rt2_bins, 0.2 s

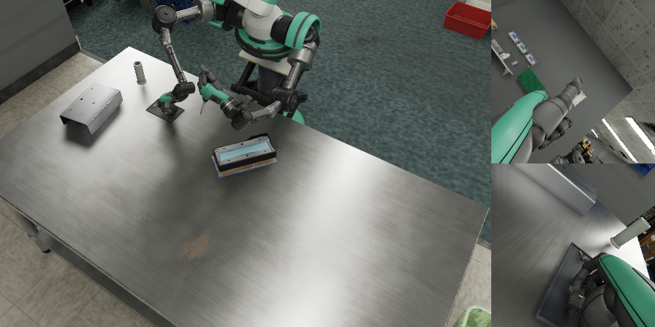R 558 -200 -3, 0 -4 -100, 0 -100 4, 0, tips 18 40 104, 19 54 105, 7 45 63, -10 43 56, -22 42 51. L 586 79 394, -70 -62 35, -71 61 -35, 0, tips 66 -95 79, 22 -41 73, 5 -39 72, -11 -36 70, -29 -42 72. Base. Camera 1542 853 1349, -53 -35 -77, -54 84 -1

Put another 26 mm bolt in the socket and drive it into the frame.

0 128 129 139 128 128 128 254 128 128 128 128 128 128 128 128 128 128 128 128 128 128 128 128 129 128 128 128 128 255 128 128 128 128 128 128 128 128 128 128 128 128 128 128 128 128 128 128
